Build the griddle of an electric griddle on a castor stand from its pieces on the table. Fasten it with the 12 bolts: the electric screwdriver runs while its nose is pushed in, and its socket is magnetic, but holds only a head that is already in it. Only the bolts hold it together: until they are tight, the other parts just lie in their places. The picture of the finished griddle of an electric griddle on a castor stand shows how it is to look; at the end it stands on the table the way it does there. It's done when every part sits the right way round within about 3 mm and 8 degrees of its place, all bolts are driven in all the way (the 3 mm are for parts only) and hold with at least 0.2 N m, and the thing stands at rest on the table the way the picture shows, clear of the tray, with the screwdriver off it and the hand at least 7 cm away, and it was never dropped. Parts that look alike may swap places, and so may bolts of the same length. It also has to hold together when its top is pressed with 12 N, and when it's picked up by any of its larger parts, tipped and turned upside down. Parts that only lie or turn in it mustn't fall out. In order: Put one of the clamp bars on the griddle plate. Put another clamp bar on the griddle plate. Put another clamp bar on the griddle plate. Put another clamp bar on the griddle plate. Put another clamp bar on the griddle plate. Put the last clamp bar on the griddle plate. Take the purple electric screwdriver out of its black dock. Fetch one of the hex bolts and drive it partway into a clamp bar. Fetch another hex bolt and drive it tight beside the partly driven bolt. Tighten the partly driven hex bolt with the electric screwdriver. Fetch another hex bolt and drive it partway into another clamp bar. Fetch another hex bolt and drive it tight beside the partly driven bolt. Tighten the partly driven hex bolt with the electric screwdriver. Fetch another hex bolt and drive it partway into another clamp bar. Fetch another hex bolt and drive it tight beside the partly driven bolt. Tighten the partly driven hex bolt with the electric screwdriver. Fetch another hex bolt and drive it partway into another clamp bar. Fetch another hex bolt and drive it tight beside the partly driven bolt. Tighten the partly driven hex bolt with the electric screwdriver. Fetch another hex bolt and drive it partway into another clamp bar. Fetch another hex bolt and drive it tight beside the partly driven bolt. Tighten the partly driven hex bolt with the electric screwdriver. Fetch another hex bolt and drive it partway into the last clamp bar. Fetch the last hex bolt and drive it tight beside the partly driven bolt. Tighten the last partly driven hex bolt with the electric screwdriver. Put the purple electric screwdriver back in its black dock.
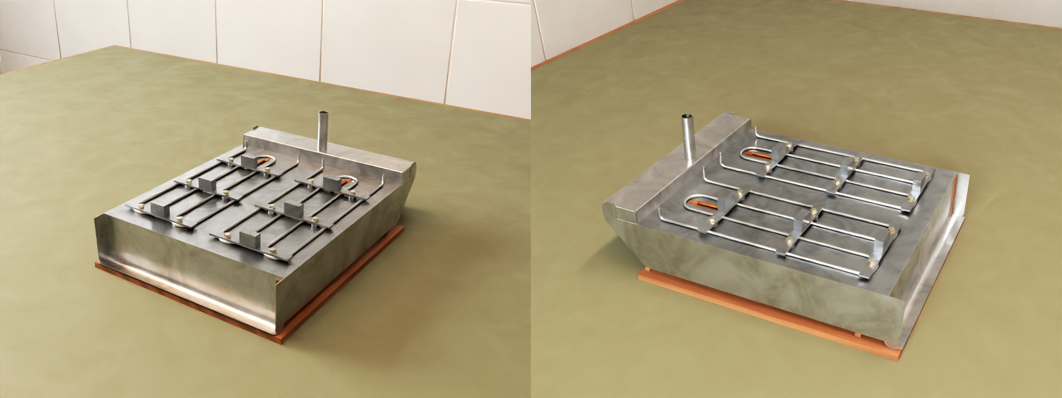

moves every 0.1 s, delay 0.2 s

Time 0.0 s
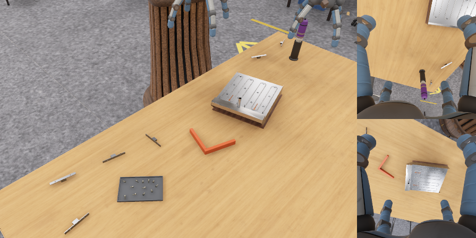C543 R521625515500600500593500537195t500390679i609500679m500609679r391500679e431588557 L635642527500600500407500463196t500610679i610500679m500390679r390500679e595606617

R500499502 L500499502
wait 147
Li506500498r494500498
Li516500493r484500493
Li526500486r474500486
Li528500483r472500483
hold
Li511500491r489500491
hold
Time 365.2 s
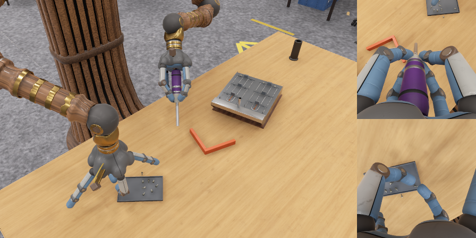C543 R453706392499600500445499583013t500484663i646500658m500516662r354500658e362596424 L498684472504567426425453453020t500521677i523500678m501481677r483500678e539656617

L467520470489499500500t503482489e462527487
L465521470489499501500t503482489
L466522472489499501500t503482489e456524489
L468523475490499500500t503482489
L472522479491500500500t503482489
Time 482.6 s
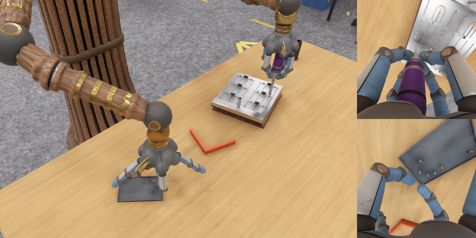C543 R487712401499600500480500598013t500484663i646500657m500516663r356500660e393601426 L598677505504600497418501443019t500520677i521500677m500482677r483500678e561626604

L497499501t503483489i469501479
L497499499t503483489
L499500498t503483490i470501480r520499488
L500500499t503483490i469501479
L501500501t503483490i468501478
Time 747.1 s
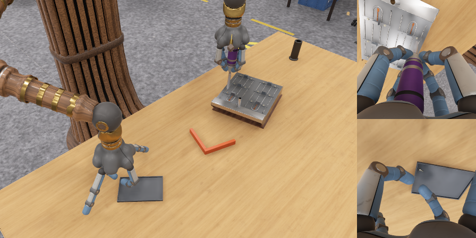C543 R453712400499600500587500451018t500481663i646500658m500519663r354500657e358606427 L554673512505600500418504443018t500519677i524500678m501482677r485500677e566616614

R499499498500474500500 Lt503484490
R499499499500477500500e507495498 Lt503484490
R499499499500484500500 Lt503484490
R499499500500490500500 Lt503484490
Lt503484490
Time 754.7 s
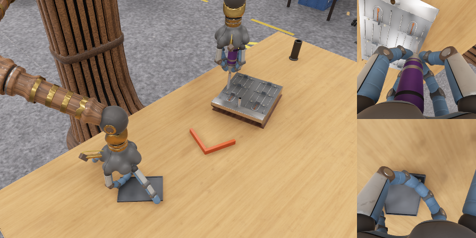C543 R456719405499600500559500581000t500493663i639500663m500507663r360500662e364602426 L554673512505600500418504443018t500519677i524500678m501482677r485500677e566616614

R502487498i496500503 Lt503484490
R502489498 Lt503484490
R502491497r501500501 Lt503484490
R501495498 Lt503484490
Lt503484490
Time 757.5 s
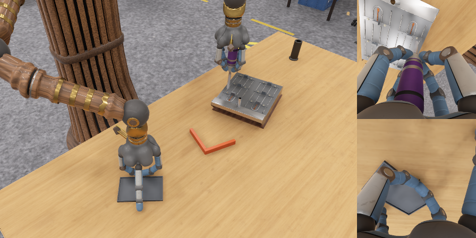C543 R470719412499600500600501504000t500493663i633500667m500507663r367500667e374609427 L554673512505600500418504443018t500519677i524500678m501482677r485500677e566616614

Lt503484490
Lt503484490r509499495
Lt503484490
R499499500500501500500t500501500m500499499 Lt503484490
Rt500499500m500501500 Lt503484490
Lt503484490
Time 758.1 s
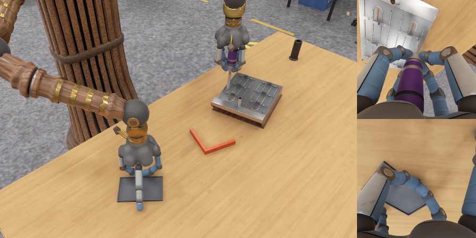C543 R470720412499600500600501504000t500493663i633500667m500507663r367500667e375608427 L554673512505600500418504443018t500519677i524500678m501482677r485500677e566616614

Rt500498500m500502500 Lt503484490
Rt500495500i504500497m500505500r496500497 Lt503484490
Rt500492500i508500494m500508500r492500494 Lt503484490
Ri510500493r490500493 Lt503484490
Ri508500494r492500494 Lt503484490
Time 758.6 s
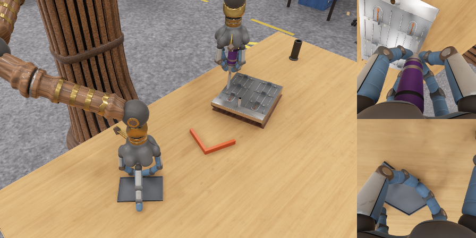C543 R470720412499600500600501503002t500489663i635500666m500511663r365500666e375608427 L554673512505600500418504443018t500519677i524500678m501482677r485500677e566616614

Ri505500496r495500496 Lt503484490
Lt503484490
Rr497500497 Lt503484490
Ri501500499r498500498 Lt503484490
Rr498500498 Lt503484490
R500498501r497500497 Lt503484490
R500496501 Lt503484490
R500493501 Lt503484490
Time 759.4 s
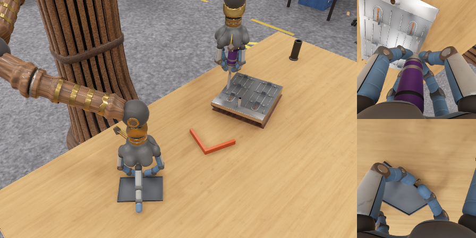C543 R470720412499600500600501503013t500484663i646500658m500516663r357500660e375608427 L554673512505600500418504443018t500519677i524500678m501482677r485500677e566616614

R499490499 Lt503484490
R499487498 Lt503484490
R499487498 Lt503484490
R500490498 Lt503484490
R500494498 Lt503484490
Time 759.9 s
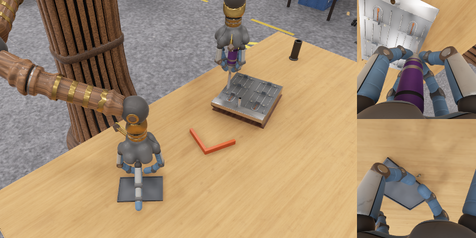C543 R470715411499600500600501503013t500484663i646500658m500516663r357500660e374606426 L554673512505600500418504443018t500519677i524500678m501482677r485500677e566616614

Lt503484490
Lt503484490
Lt503484490
Lt503484490
Lt503484490
Lt503484490
Lt503484490
Lt503484490
Lt503484490
Lt503484490
Lt503484490
Lt503484490
Lt503484490
Lt503484490
R499499500500497500500 L499496500t503484490
R497498499500492500500 L499493500t503484490
R495497496500484500500e502495498 L495488498498500499500t503484490
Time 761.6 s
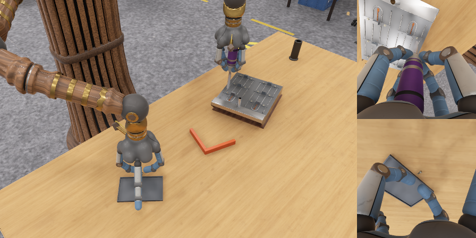C543 R470713410499600500600501503013t500484663i646500658m500516663r357500660e374605426 L554673512505600500418504443018t500519677i524500678m501482677r485500677e566616614

R493496493500475500500 L488482494495500499500t503484490
R491495491500468500500e499492498 L480482488493499500500t503484490
R489495490500465500500 L472486481490498500500t503484490e496506492
R488495488500463500500 L466492476487498499500t503484490
R488495488500462500500 L464498474486498499500t503484490e492519491
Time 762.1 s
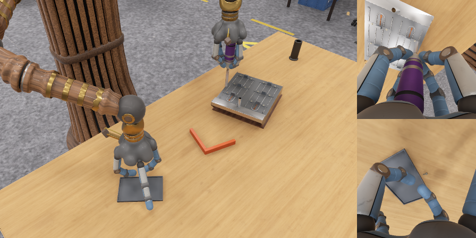C543 R468712407499600500592501539013t500484663i646500658m500516663r357500660e372602425 L549667508506600494418501442018t500519677i524500678m501482677r485500677e566616613

R489496490500463500500 L464504474486498500500t503484490
R490495490500464500500e498493499 L466507475487498500500t503484490e488523492
R490495489500464500500 L467509476487498500500t503484490
R489495488500463500500e498494499 L467511476487498500500t503484490e486525493
R489495488500463500500 L466514476487499500500t503484490
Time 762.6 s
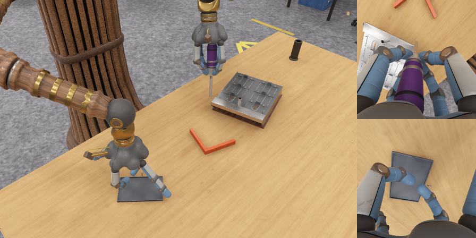C543 R462710401499600500544500590013t500484663i646500658m500516663r357500660e369597424 L530667493507595471421488440018t500519677i524500678m501482677r485500677e561626608

R488494488500462500500e497494499 L467514476487499500500t503484490e482528494
R489494490500463500500 L466515477487499501500t503484490e480528496
R490495491500466500500 L466517478487499501500t503484490
R492496494500473500500 L466519478487498500500t503484490e476531497
R495497496500481500500 L467520478486498500500t503484490r509500495
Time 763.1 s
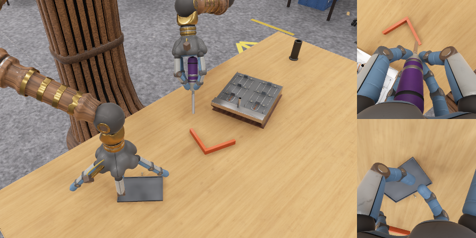C543 R455707394499600500474500597013t500484663i646500658m500516663r357500660e365593423 L512675479508586450423473442018t500519677i524500678m501482677r485500677e552640604

R497497498499489500500 L467520478486499500500t503484490e473530499
R499498500 L468520478487499501500t503484490
R500498501500500500500 L468521478487499501500t503484490e469528499
L468522479487499501500t503484490
R500499501 L469523479487499501500t503484490e465526501
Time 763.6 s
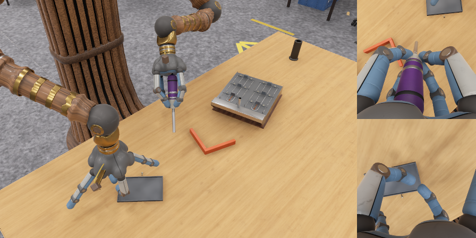C543 R453707391499600500445500583013t500484663i646500658m500516663r357500660e364592424 L494686465508572431425459448018t500519677i524500678m501482677r485500677e537657603

L468523479487499501500t503484490
L469522478487500501500t503485490
L470522478488500501500t503485490e449529503
L475521482490499501500t503485490e446527505
L481518489492499500500t503485491i463500474e451522507
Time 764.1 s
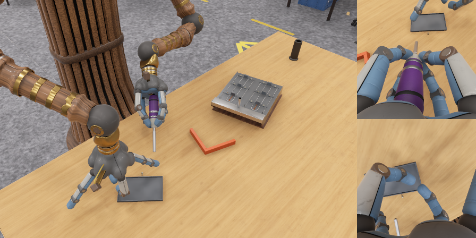C543 R453707391499600500445499584013t500484663i646500658m500516663r357500660e364592424 L477698451508555417427446458018t500519676i524500678m501482677r485500677e516672603

L490513495495500500500t503485491e464514507
L497509500t503485491e477508505
L501504502t503485491
Lt503485491
Lt503485491
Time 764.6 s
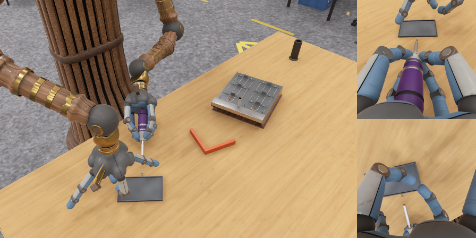C543 R453706391499600500445499584013t500484663i646500658m500516663r357500660e364592423 L468706445508545411428441464018t500519676i524500678m501482677r485500677e494682607

Lt503485491
Lt503485491
Lt503485491
Lt503485491
Lt503485491
Lt503485491
Lt503485491
Lt503485491
Lt503485491
Lt503485491
Lt503485491
Lt503485491
Lt503485491
L500499501500501498500t503485491
L500499500500502495500t503485491e496501498
L501499500501504492500t503485491e493502498
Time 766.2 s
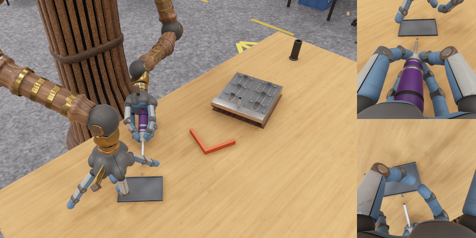C543 R453707391499600500445499584013t500484663i646500658m500516663r357500660e364592424 L468707445508544411428441464018t500519676i524500678m501482677r485500677e494682607

L501500499501506488500t503485491e493502499
L501500498501508485500t503485491e492502498
L500501498501509483500t503485491e493502498
L500501498501509483500t503485491
L501501498500507486500t503485491
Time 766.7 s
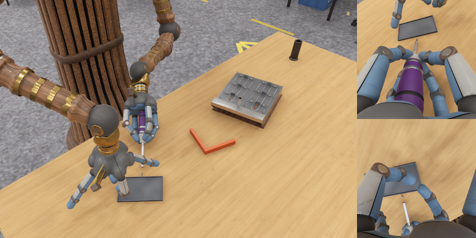C543 R453707391499600500445499584013t500484663i646500658m500516663r357500660e364592423 L468707443507544410413458473018t500519676i524500678m501482677r485500677e491683607

L501501498500505490500t503485491
L500501498t503485491
L500500498500501499500t503485491
L500500499t503485491
L501500499t503485491
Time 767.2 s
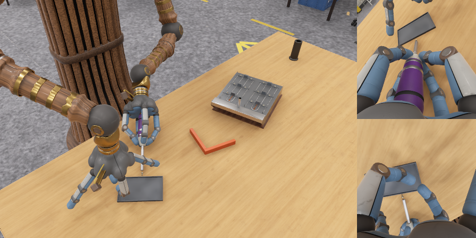C543 R453707391499600500445499584013t500484663i646500658m500516663r357500660e364592423 L468709441507543410405476481018t500519676i523500678m501482677r485500677e494682604

L500499499t503485491
L500499499t503485491
L500499498t503485491
L500499498t503485491
L499499498t503485491
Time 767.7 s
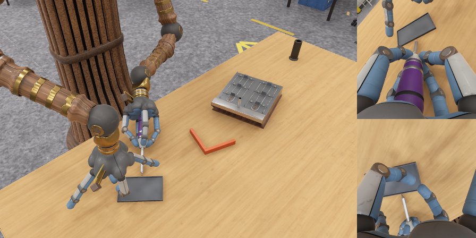C543 R453707391499600500445499584013t500484663i646500658m500516663r357500660e364592424 L469709439506543410405476482018t500519676i523500678m501482677r485500677e493682603

L501499499t503485491
L500499500t503485491
L500498500t503485491
L500498500t503485491
L500498500t503485491r509499495
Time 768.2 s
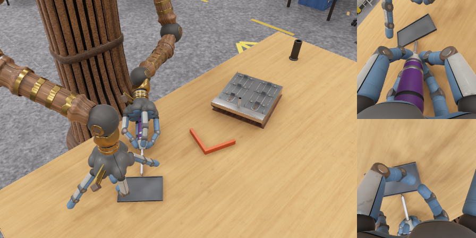C543 R453707391499600500445499584013t500484663i646500658m500516663r357500660e364592423 L468709437506542410405476482018t500519676i524500678m501482677r485500677e493682602

L500498500t503485491
L500499501501501498500t503485491
L501499501501504492500t503485491
L501499501501504492500t503485491
L500499501500499501500t503485491
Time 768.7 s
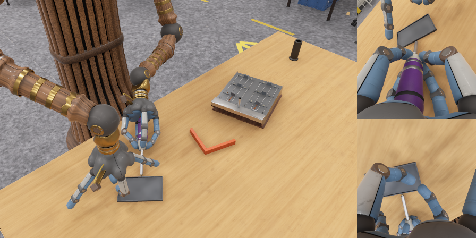C543 R453706391499600500445499584013t500484663i646500658m500516663r357500660e364592423 L468709437506543410404478483018t500519676i523500678m501482677r485500677e493681600

L500499501500495510500t503485491
L500499501499493514500t503485491e484505501
L500499501499495510500t503485491
L501499501501500499500t503485491
L501499502501504492500t503485491
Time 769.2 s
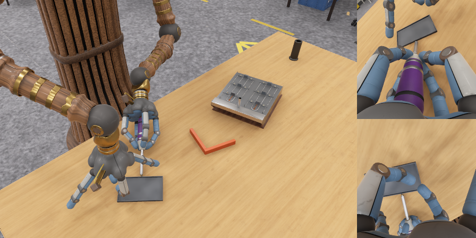C543 R453707391499600500445499584013t500484663i646500658m500516663r357500660e364592424 L468709437506543410407469479018t500519676i523500678m501482677r485500677e491682601

L501499503501503494500t503485491
L500497504t503485491
L499495506t503485491r509500495
L499494508t503485491
L500494510t503485491
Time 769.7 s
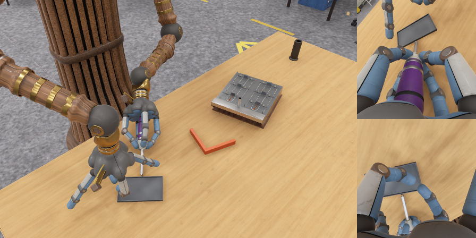C543 R453707391499600500445499584013t500484663i646500658m500516663r357500660e364592423 L469709437506543410405476482018t500519676i523500678m501482677r485500678e493682601

L500495511t503485491
L500495511t503485491
L500496509t503485491
L500497507t503485491
L500498505t503485491
